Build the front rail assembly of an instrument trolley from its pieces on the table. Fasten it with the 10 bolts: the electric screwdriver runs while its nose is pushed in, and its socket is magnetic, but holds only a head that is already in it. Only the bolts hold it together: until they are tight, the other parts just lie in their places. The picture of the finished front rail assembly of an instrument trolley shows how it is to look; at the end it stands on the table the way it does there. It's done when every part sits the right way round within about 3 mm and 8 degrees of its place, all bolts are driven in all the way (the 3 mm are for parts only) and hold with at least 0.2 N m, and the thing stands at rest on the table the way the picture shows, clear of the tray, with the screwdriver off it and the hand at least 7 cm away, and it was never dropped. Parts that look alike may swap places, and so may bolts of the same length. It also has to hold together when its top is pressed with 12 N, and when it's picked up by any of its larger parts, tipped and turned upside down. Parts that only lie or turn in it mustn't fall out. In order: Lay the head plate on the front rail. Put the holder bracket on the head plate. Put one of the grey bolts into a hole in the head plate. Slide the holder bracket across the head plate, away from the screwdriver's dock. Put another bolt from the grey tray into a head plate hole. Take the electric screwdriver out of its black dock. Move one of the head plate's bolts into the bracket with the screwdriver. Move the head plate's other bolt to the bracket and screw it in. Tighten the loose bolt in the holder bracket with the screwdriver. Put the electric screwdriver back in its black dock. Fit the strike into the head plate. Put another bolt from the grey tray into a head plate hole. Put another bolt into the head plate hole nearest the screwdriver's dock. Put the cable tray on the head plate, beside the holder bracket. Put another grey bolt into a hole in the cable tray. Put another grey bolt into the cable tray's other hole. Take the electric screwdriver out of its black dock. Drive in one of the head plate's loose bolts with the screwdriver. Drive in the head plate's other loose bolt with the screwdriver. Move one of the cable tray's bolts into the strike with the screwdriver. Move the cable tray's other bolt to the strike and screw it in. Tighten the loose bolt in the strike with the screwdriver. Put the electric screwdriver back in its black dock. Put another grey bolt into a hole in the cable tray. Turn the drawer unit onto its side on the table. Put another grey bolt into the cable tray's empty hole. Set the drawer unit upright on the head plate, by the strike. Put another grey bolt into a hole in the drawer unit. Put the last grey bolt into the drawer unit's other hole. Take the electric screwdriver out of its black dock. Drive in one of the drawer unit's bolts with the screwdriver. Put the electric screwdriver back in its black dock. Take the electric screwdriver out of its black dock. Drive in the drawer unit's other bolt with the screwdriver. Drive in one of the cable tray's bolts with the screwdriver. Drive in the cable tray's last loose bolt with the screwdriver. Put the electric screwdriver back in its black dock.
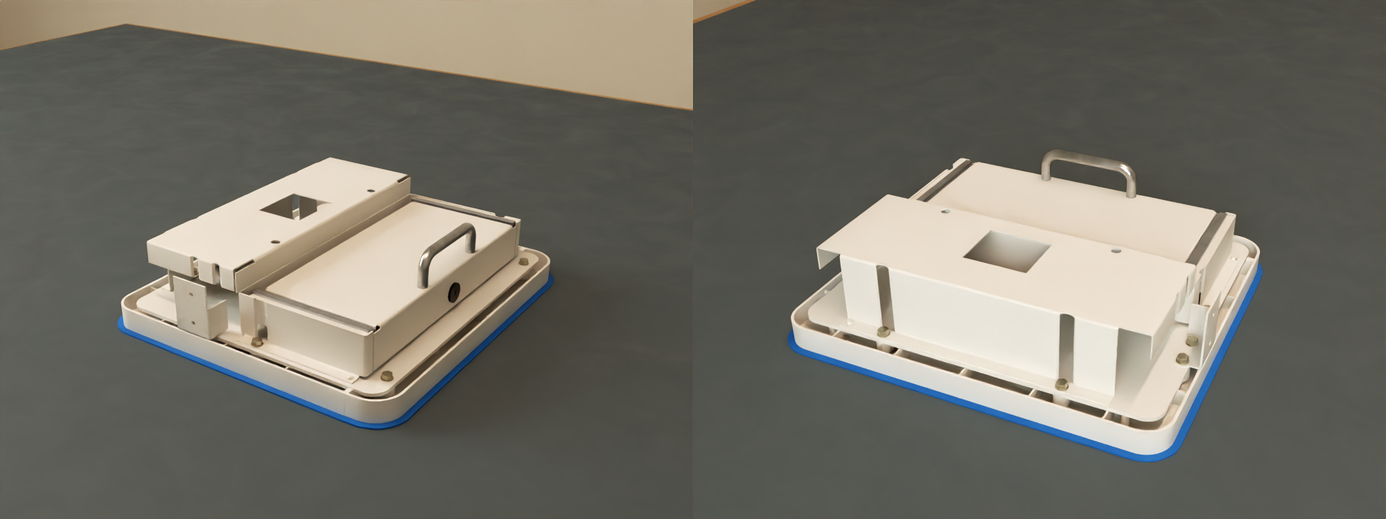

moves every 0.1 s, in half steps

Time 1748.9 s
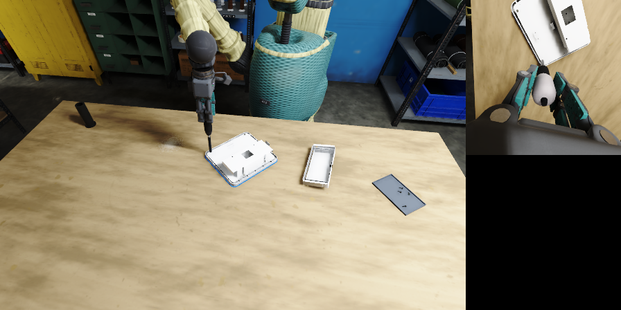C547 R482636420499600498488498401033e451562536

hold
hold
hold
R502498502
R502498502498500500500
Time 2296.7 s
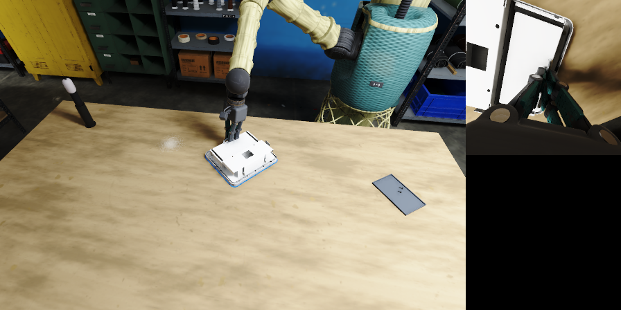C547 R503673433491599490439502579006e535575549

hold
hold
hold
hold
hold
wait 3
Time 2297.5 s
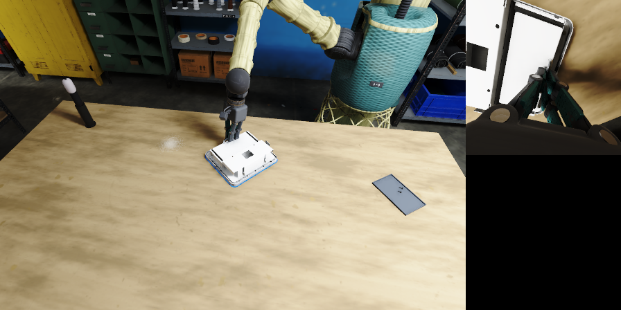C547 R503673433491599490439502579006e535575549

hold
hold
hold
hold
hold
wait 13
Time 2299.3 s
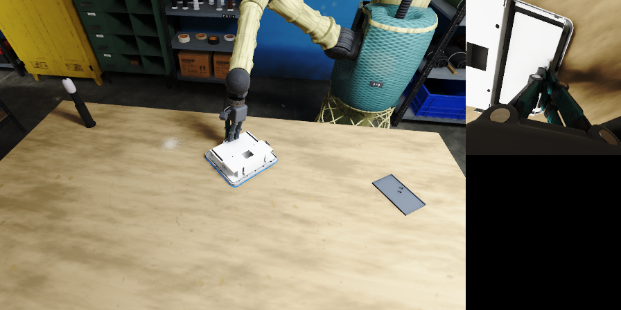C547 R503673433491599490439502579006e535575549

hold
hold
hold
hold
hold
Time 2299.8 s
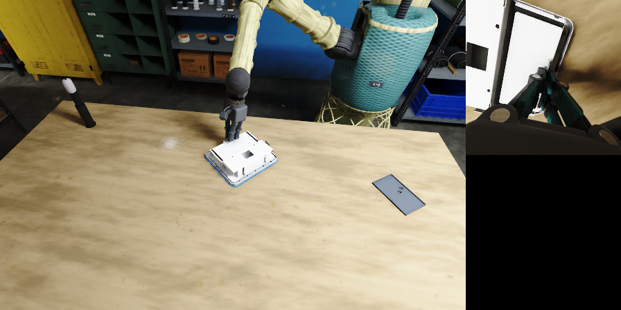C547 R503673433491599490439502579006e535575549

hold
hold
hold
hold
hold
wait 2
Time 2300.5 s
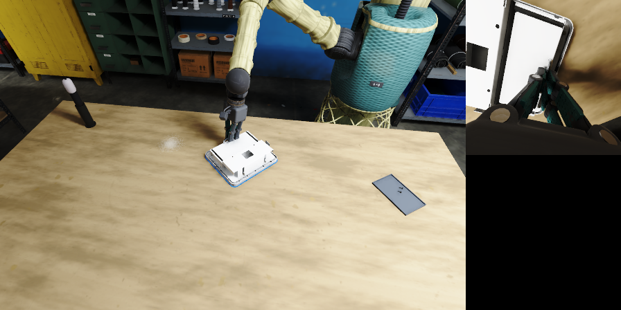C547 R503673433491599490439502579006e535575549

hold
hold
hold
hold
hold
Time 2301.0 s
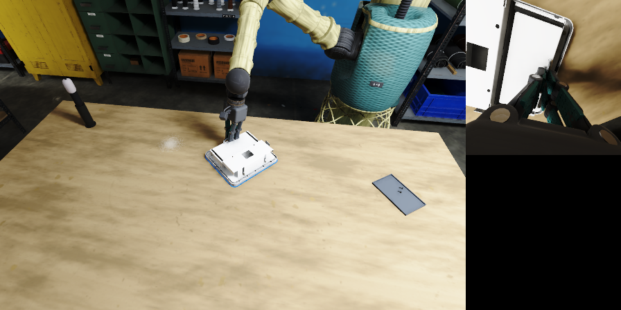C547 R503673433491599490439502579006e535575549

hold
hold
hold
hold
hold
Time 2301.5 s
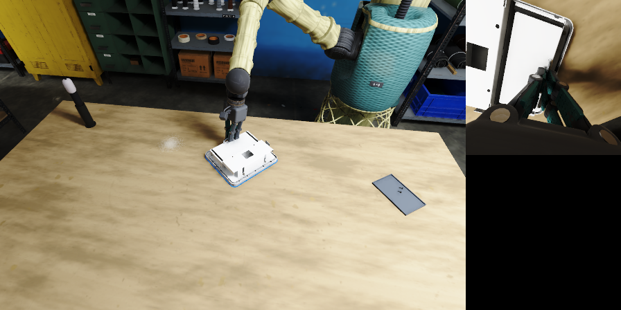C547 R503673433491599490439502579006e535575549

hold
hold
hold
hold
hold
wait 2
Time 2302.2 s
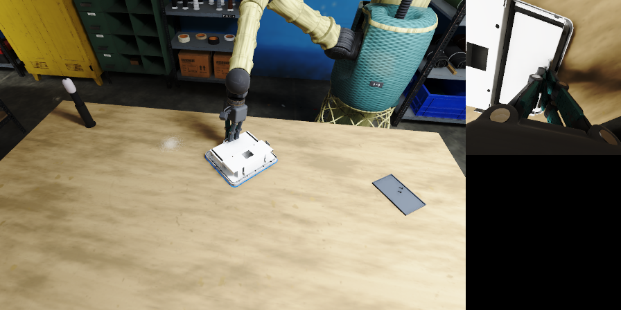C547 R503673433491599490439502579006e535575549

hold
hold
hold
hold
hold
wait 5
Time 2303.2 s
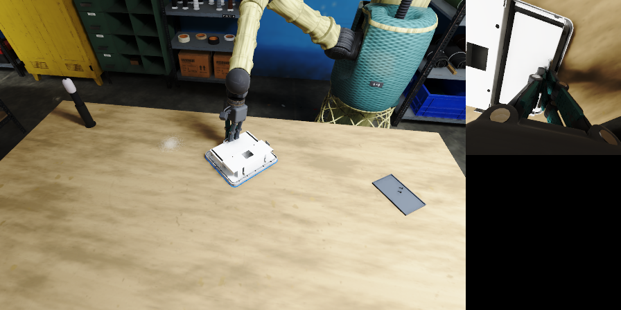C547 R503673433491599490439502579006e535575549

hold
hold
hold
hold
hold
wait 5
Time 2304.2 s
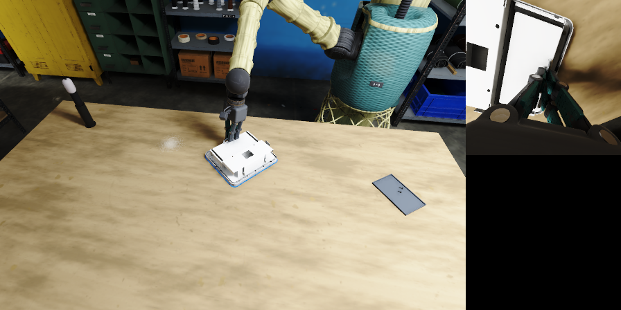C547 R503673433491599490439502579006e535575549

hold
hold
hold
hold
hold
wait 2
